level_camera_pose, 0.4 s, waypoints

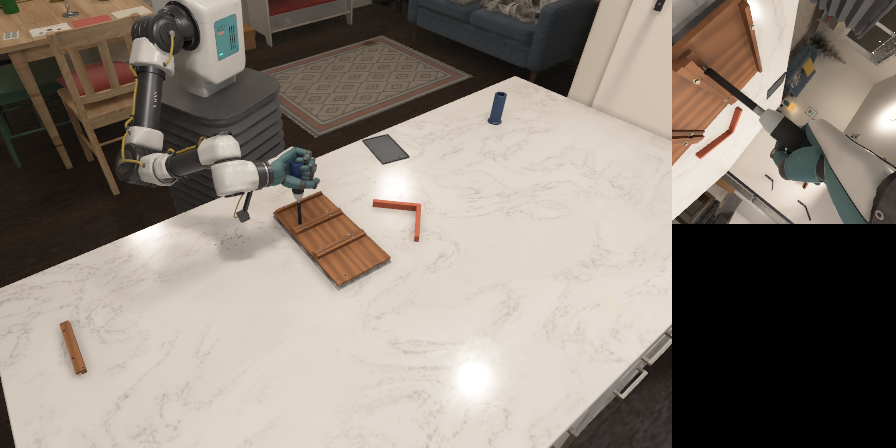R -35 652 886, 99 16 -7, 4 16 99, 0, tips 36 65 102, 20 36 72, 5 35 71, -9 31 67, -24 37 55. Base. Camera 832, -1 67 74, 100 1 0
R491663472599516493504516599000t500500500i500500500m500500500r500500500l500500500 B500500500

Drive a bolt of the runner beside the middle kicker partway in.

R491664471599514493504516599000t497509494i499508479m499509480r499510479l506500508
